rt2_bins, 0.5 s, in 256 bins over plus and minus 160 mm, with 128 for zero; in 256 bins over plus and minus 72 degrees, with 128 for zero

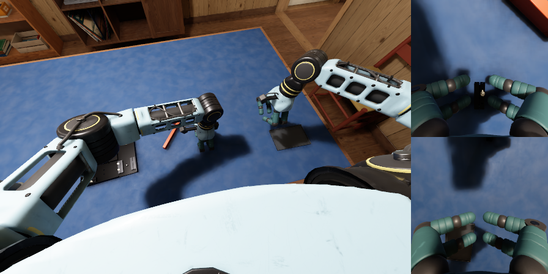R 383 -305 868, -2 21 -98, 99 11 0, 10, tips 19 -13 109, 19 13 109, -19 13 109, -19 -13 109. L 391 -64 763, 0 13 -99, 100 1 0, 25, tips 19 21 109, 19 -21 109, -19 -21 109, -19 21 109. Base. Camera 114 -16 1369, 43 -10 -90, -22 -97 0

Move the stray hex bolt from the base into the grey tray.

0 128 128 128 128 128 128 233 128 128 128 128 128 128 128 128 128 128 128 128 127 127 155 128 128 128 195 128 128 128 128 128 128 128 128 128 128 128 128 128 128 128
